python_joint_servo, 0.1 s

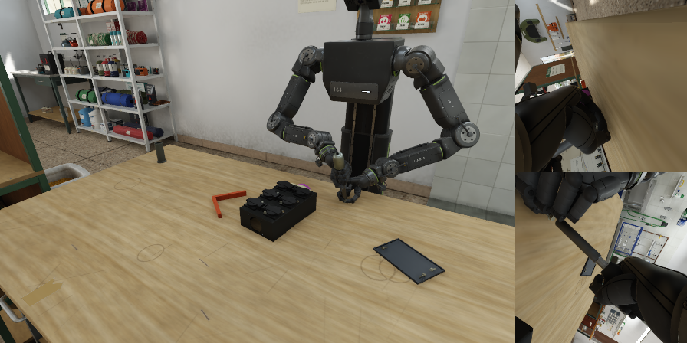R joints 31 17 -63 99 20 -34 -58, 497 108 109, 85 20 -49, -26 96 -6, 0, tips 30 53 86, 17 30 59, 5 26 62, -7 23 59, -18 23 58. L joints -8 38 -40 110 10 -13 -56, 408 103 5, 85 1 -53, -1 100 0, 0, tips 15 -34 90, 16 -45 91, 6 -38 53, -8 -36 47, -18 -35 43. Torso joints 751. Base. Camera 1338 426 577, -72 -55 -42, -59 81 -5
right.servo_j([0.533, 0.291, -1.108, 1.725, 0.343, -0.596, -1.004])
right.gripper.move(0.000)
right.move_thumb(0.030, 0.053, 0.086)
right.move_index(0.017, 0.030, 0.059)
right.move_middle(0.005, 0.026, 0.062)
right.move_ring(-0.007, 0.023, 0.059)
right.move_little(-0.018, 0.023, 0.058)
left.servo_j([-0.148, 0.663, -0.692, 1.914, 0.171, -0.233, -0.973])
left.gripper.move(0.000)
left.move_thumb(0.015, -0.034, 0.090)
left.move_index(0.016, -0.045, 0.091)
left.move_middle(0.006, -0.038, 0.053)
left.move_ring(-0.008, -0.036, 0.047)
left.move_little(-0.018, -0.035, 0.043)
torso.move(0.751)
base.move(0.000, 0.000, 0.000)

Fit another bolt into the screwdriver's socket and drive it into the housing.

right.servo_j([0.474, 0.281, -1.091, 1.761, 0.206, -0.596, -1.006])
right.move_thumb(0.029, 0.055, 0.085)
right.move_index(0.017, 0.037, 0.046)
right.move_middle(0.005, 0.040, 0.049)
right.move_ring(-0.009, 0.037, 0.045)
right.move_little(-0.019, 0.034, 0.036)
left.servo_j([-0.146, 0.662, -0.693, 1.912, 0.171, -0.231, -0.973])
left.gripper.move(0.001)
left.move_thumb(0.016, -0.039, 0.087)
left.move_index(0.017, -0.039, 0.087)
left.move_ring(-0.008, -0.036, 0.048)
